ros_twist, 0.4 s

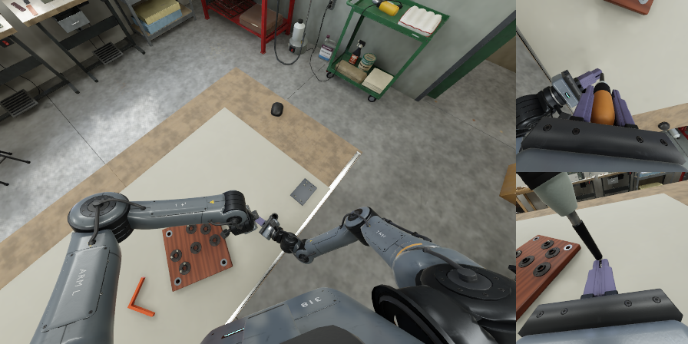R 314 -34 119, 76 52 -39, 57 -82 0, 3. L 306 -9 262, 14 -13 -98, 99 11 13, 31. Base. Camera 213 -17 1023, 35 -11 -93, -30 -95 0

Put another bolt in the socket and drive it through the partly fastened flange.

right_twist: {linear: {x: 0.000, y: 0.000, z: 0.000}, angular: {x: 0.00, y: 0.00, z: 0.00}}
right_gripper: {position: 0.000}
left_twist: {linear: {x: 0.025, y: -0.025, z: 0.004}, angular: {x: 0.27, y: 0.14, z: -0.72}}
left_gripper: {position: 0.000}
cmd_vel: {linear: {x: 0.000, y: 0.000}, angular: {z: 0.000}}
